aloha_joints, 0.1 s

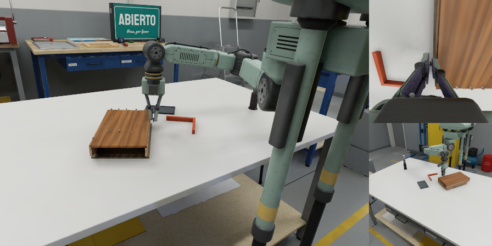R joints 35 90 -82 111 93 -97 -74, 658 161 78, 0 0 -100, 49 87 0, 5. Torso joints 616. Base. Camera -174 598 460, 75 -53 -40, -56 -83 5
[0.612, 1.566, -1.439, 1.944, 1.618, -1.694, -1.298, 0.04, 0.616, 0.000, 0.000, 0.000]

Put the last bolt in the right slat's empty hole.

[0.611, 1.570, -1.431, 1.945, 1.624, -1.700, -1.295, 0.05, 0.616, 0.000, 0.000, 0.000]
